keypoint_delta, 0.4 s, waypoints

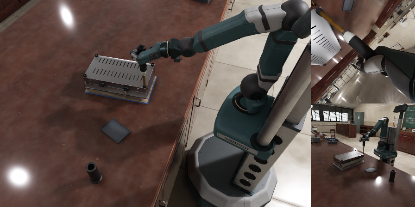R -104 674 834, -71 15 69, -68 12 -73, 0, tips 35 61 104, 20 35 72, 5 34 70. Base. Camera 944, -1 78 63, 100 1 0

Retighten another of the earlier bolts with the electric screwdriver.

R503463498500498501500498501t499503499i502511483m501509485 B500500500
